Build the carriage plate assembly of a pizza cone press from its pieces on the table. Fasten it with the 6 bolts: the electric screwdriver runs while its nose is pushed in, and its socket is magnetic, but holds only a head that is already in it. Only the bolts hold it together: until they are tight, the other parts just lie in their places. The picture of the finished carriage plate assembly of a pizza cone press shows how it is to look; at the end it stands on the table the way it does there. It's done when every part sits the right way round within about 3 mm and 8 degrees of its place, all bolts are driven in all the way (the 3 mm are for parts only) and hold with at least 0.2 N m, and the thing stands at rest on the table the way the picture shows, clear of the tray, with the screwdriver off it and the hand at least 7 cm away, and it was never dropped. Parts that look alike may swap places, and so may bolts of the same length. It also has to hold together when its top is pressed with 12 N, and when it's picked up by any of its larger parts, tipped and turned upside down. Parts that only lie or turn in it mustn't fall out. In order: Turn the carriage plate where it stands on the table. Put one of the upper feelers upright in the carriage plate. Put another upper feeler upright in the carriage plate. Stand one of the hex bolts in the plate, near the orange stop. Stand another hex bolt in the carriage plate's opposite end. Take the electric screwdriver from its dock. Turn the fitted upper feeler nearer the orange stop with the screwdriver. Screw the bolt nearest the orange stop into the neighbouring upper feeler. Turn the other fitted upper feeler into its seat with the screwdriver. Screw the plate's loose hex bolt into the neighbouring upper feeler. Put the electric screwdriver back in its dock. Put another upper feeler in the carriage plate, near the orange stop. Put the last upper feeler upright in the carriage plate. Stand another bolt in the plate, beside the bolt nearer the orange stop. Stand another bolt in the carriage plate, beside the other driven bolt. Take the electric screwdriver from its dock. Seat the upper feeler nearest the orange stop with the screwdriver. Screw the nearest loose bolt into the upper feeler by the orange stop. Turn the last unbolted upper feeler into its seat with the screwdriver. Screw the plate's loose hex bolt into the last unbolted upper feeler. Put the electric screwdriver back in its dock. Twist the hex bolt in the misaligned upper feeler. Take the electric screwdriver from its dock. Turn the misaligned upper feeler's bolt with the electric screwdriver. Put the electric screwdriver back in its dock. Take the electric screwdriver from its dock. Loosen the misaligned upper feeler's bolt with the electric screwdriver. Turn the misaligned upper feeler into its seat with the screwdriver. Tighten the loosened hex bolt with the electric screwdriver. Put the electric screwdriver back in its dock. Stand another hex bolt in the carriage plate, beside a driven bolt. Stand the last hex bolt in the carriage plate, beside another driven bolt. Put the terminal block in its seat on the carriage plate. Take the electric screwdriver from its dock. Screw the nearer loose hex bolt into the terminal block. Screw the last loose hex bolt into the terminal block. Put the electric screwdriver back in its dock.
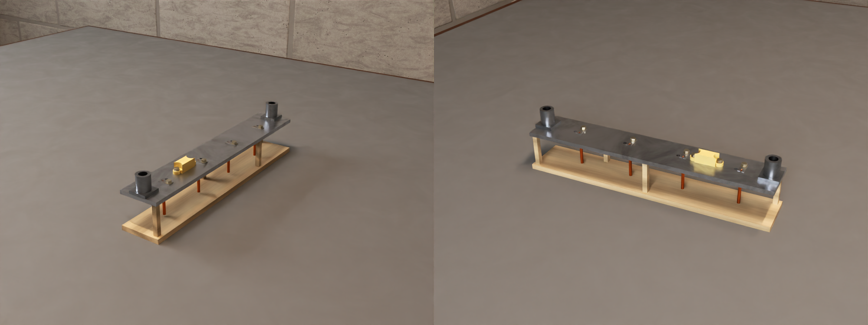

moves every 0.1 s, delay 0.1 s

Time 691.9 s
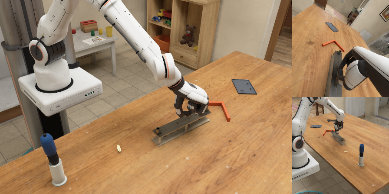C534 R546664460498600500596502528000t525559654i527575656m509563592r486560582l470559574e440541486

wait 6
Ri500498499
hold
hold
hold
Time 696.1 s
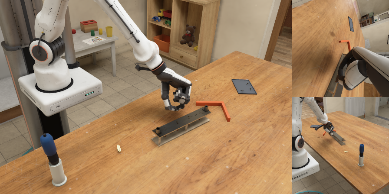C534 R535666471508585447589517541000t525559654i527575656m509563591r486560582l470559574e429531503

R484506514496488491500
R486505511500490493500
R489505509504492495500
R491504507507493496500
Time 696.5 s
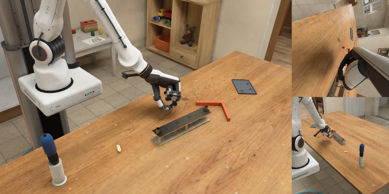C534 R530668478529579445582509556000t525559654i527575656m509563591r486560582l470559574e425529503

R491503505508494498500i500497499
R492503504509494499500
R492503503510494500500
R492504502511493501500t500503498
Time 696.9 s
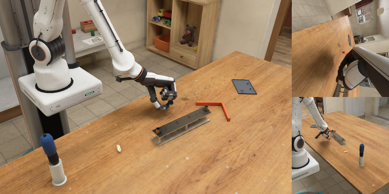C534 R526669482538583460575497566000t525559655i527575656m509563591r486560582l470559574e424529500

R493504501511493502500
R493504501511493503500
R494503502511492504500
R495504503510491506500
